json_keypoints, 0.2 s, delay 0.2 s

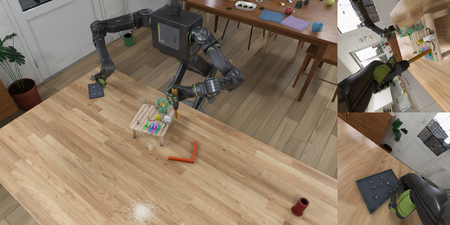R 470 -271 788, 0 -1 -100, -14 -99 1, 1, tips 18 35 106, 18 59 108, 6 43 74, -10 41 66, -21 39 59. L 580 358 1054, 89 -24 -39, 28 96 5, 0, tips 63 -97 79, 21 -42 85, 6 -31 66, -11 -31 64, -28 -40 70. Base. Camera 1253 895 1890, -55 -43 -71, -60 80 -2
{"right": {"points": [470.4, -269.9, 907.6, 471.9, -260.3, 787.5, 469.0, -280.9, 787.7], "thumb": [17.6, 35.2, 106.0], "index": [18.4, 58.6, 107.9], "middle": [6.2, 43.4, 74.2], "ring": [-9.9, 40.6, 66.0], "little": [-21.1, 39.3, 59.2]}, "left": {"points": [472.7, 386.5, 1100.6, 582.4, 367.7, 1054.7, 576.9, 348.5, 1053.6], "thumb": [62.7, -97.2, 78.6], "index": [21.4, -41.6, 84.7], "middle": [5.6, -30.7, 66.4], "ring": [-11.0, -30.6, 63.7], "little": [-28.0, -40.1, 70.0]}, "base": [0.0, 0.0, 0.000]}

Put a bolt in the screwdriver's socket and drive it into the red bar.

{"right": {"points": [467.1, -273.9, 893.2, 469.5, -264.2, 773.2, 464.3, -284.3, 773.3], "thumb": [16.9, 36.0, 106.4], "index": [18.0, 58.2, 107.8], "middle": [5.7, 43.8, 73.6], "ring": [-9.9, 40.6, 66.1], "little": [-20.9, 39.2, 59.2]}, "left": {"points": [472.9, 386.8, 1100.6, 582.4, 367.9, 1054.1, 576.8, 348.7, 1053.1], "thumb": [63.5, -96.0, 79.5], "index": [21.4, -40.7, 81.4], "middle": [5.6, -31.5, 62.6], "ring": [-11.0, -32.2, 60.8], "little": [-28.1, -40.6, 68.2]}}
